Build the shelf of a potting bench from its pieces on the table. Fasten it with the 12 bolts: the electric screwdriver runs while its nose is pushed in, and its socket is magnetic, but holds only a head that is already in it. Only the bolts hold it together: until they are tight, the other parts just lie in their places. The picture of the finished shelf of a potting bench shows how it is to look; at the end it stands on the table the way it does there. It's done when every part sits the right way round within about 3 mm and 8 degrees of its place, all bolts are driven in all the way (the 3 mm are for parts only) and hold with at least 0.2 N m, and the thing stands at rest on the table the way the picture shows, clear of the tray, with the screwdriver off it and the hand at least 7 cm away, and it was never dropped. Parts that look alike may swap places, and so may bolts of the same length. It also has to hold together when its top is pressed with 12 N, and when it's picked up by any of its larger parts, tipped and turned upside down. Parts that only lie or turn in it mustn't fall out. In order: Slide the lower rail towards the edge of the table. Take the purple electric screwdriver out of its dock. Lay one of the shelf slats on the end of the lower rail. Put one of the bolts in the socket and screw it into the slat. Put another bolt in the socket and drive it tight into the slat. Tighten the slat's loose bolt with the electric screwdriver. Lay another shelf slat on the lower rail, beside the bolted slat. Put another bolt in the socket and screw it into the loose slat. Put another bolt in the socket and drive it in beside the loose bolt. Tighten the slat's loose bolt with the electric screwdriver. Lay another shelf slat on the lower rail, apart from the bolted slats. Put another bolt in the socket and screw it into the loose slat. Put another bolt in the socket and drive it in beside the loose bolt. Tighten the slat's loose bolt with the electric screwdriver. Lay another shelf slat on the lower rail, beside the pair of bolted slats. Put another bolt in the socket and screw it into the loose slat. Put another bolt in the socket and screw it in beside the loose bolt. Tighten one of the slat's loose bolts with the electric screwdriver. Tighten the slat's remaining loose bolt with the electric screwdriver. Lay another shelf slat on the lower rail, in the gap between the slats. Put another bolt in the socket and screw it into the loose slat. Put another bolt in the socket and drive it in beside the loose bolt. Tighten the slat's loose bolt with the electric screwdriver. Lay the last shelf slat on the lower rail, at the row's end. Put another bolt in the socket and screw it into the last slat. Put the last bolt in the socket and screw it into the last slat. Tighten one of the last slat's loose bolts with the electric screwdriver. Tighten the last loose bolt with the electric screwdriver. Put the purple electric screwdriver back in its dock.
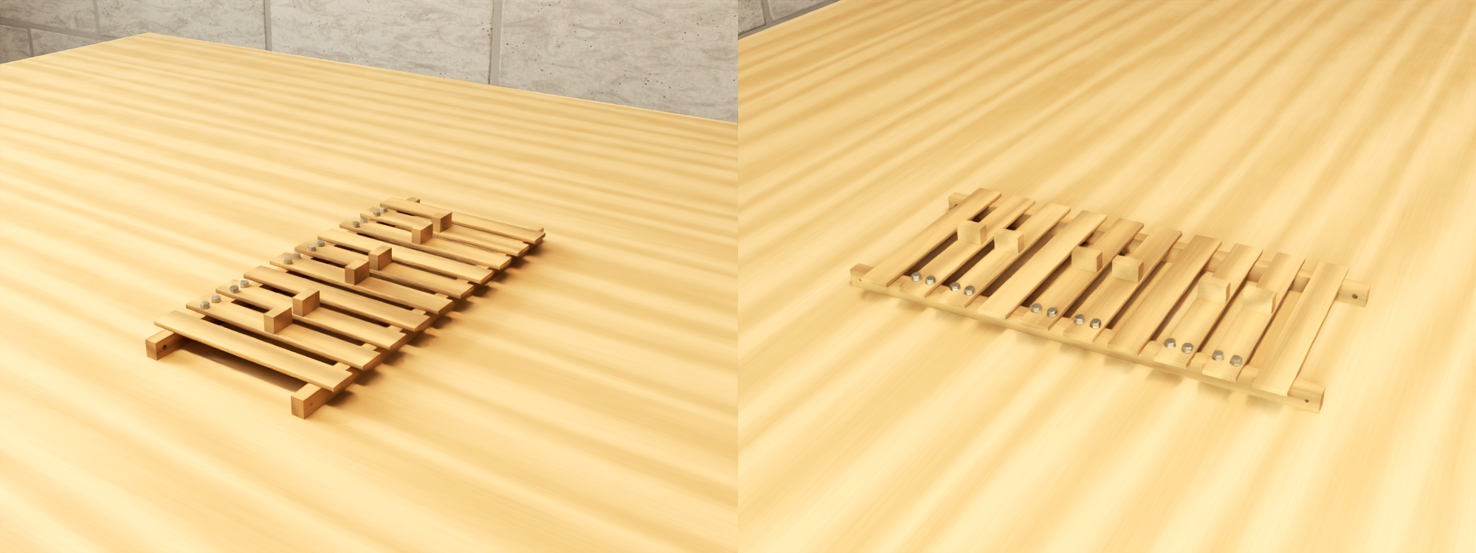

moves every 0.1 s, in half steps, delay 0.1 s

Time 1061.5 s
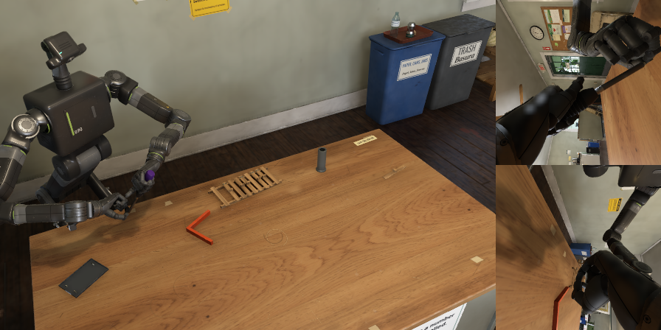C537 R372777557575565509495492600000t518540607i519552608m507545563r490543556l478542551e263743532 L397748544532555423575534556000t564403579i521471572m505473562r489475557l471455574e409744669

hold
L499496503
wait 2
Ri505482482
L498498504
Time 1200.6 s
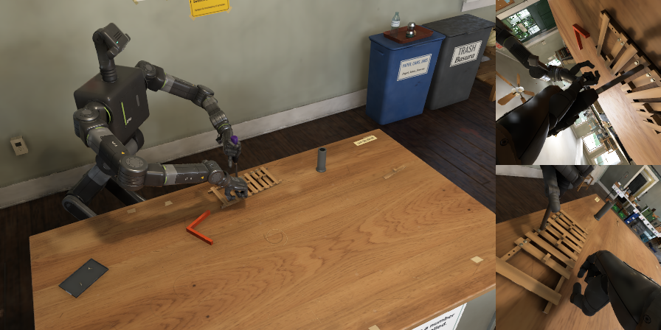C537 R472796595499600501585500553003t518534607i518560608m506544574r490540566l479539560e387722549 L483766631586528457546493588000t564403579i521471573m505473562r488475557l471455574e429753745

hold
hold
hold
hold
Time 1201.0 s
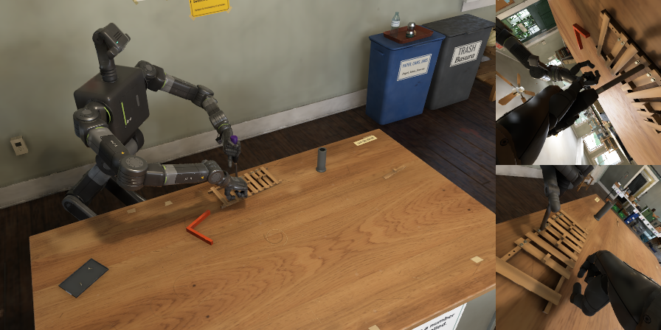C537 R472796595499600500585500553003t518534607i518560608m506544574r490540566l479539560e387722549 L483766631586527457546493588000t564403579i521471573m505473562r488475557l471455574e428753745

hold
hold
hold
hold
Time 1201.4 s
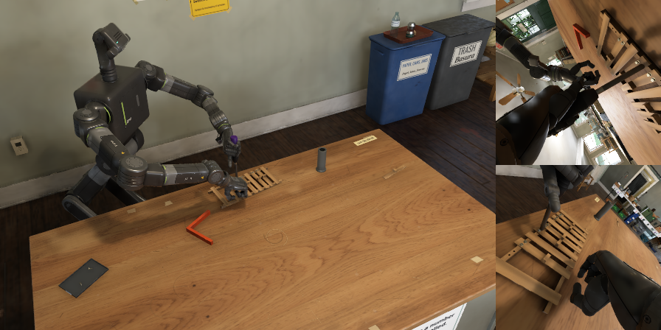C537 R472796595499600500585500553003t518534607i518560608m506544574r490540566l479539560e387722549 L483766631586527457546493588000t564403579i521471573m505473562r488475557l471455574e428753746

hold
hold
hold
L499500498503500501500
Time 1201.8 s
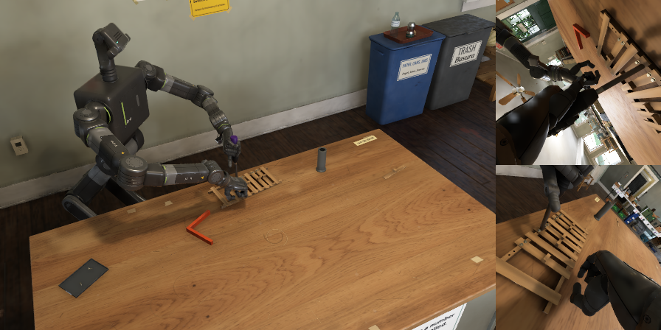C537 R472796595499600500585500553003t518534607i518560608m506544574r490540566l479539560e387722549 L483766631586527457546493588000t564403579i521471573m505473562r488475557l471455574e428753746

L500500493506500503500
L506502483513500506500
L513506474519500510500
L518510467526500513500
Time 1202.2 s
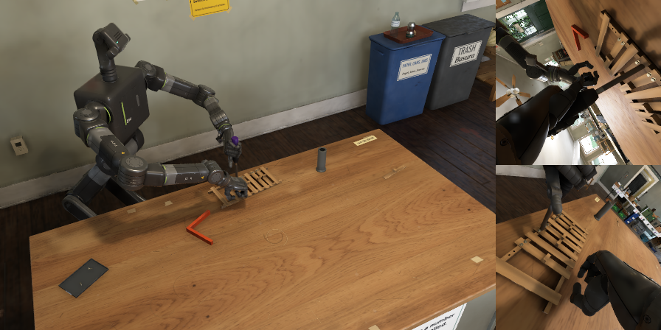C537 R472796595499600500585500553003t518534607i518560608m506544574r490540566l479539560e387722549 L484767629585532459546489588000t564403579i521471573m505473562r489475557l471455574e430752743

L518512464530500515500e546454443
L520516463531500517500
L518520464531500517500
L515522466530500515500
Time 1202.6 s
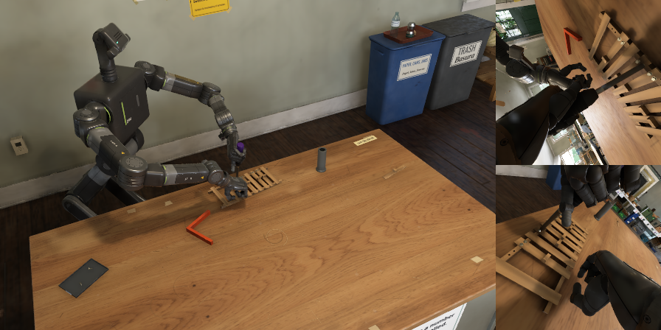C537 R472796595499600500585500553003t518534607i518560608m506544574r490540566l479539560e387722549 L488770622581549467548477585000t564403579i521471573m505473562r489475557l471455574e439743733

L513522467529502513500
L512520472525502511500
L508514482517500509500
L502502492509500504500
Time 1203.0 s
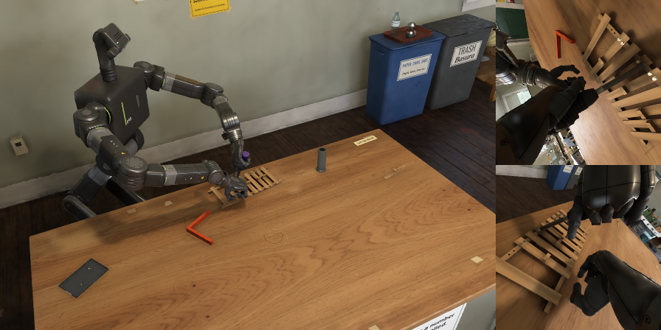C537 R472796595499600501585500553003t518534607i518560608m506544574r490540566l479539560e387722549 L490775616575562477552466579000t564403579i521471573m505473562r489475557l471455574e444737719

L498488501500500500500
L494476510490500494500
L490466522480500489500
L482466533473500486500
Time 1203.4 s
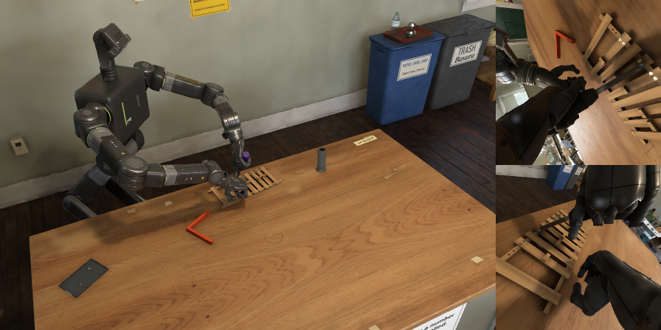C537 R472796595499600501585500553003t518534607i518560608m506544574r490540566l479539560e387722549 L490774616576561477551466579000t564404579i521471573m505473562r489475557l471455574e444736717

L478468538468500484500e481526578
L474470538466500485500
L473472537467500482500
L470476536468500484500
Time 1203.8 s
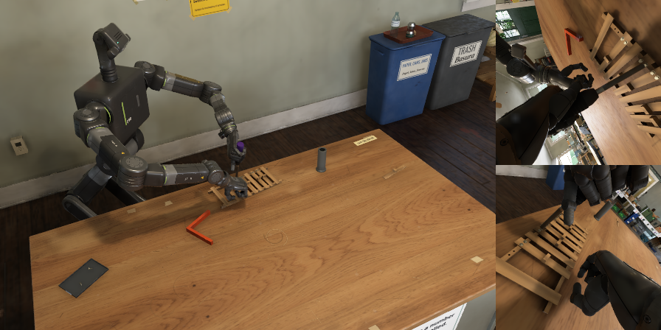C537 R472796595499600501585500553003t518534607i518560608m506544574r490540566l479539560e387722549 L486767623582546465548479585000t564404579i521471573m505473562r489475557l471455574e440741731

L469480534468500484500
L473482529473500486500
L477486525480500489500
L486488515
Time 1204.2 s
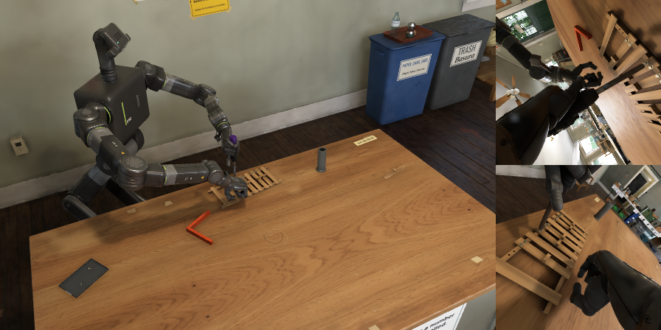C537 R472796595499600501585500553003t518534607i518560608m506544574r490540566l479539560e387722549 L481763628586529458547491588000t564404579i521471573m505473562r489475557l471455574e432750743

L492494507496500498500
hold
hold
hold
